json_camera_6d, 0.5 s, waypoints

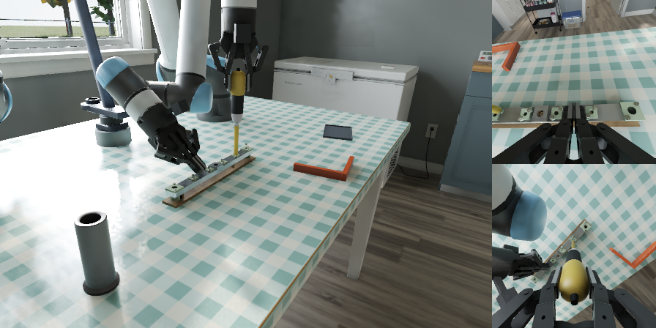R -18 -193 761, -2 92 38, 98 -6 20, 36. L -112 -2 732, 68 73 -6, -52 42 -74, 2. Camera 342, 3 -92 -39
{"right": {"position": [-0.018, -0.193, 0.761], "rotation": [-0.209, -0.378, 0.902, 0.978, -0.059, 0.201], "gripper": 0.036}, "left": {"position": [-0.112, -0.002, 0.732], "rotation": [0.522, -0.531, -0.667, -0.519, 0.423, -0.743], "gripper": 0.002}}

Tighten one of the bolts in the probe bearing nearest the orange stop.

{"right": {"position": [-0.018, -0.188, 0.763], "rotation": [-0.215, -0.368, 0.904, 0.976, -0.065, 0.206], "gripper": 0.024}, "left": {"position": [-0.111, 0.003, 0.734], "rotation": [0.525, -0.524, -0.671, -0.524, 0.423, -0.739], "gripper": 0.006}}
